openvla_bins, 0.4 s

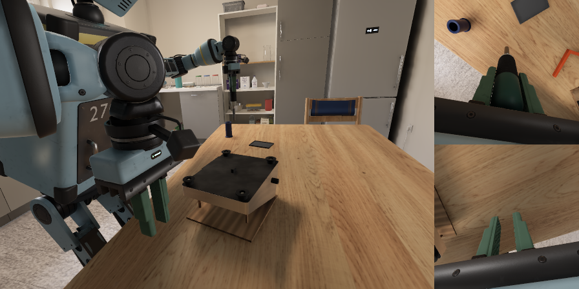R -90 110 317, 7 94 34, -43 34 -84, 20. L 79 -282 1103, 7 94 34, 25 31 -92, 32. Base. Camera 419, -7 -94 -34

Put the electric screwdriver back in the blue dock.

128 128 128 128 128 128 47 118 117 199 128 128 128 52 128 128 128
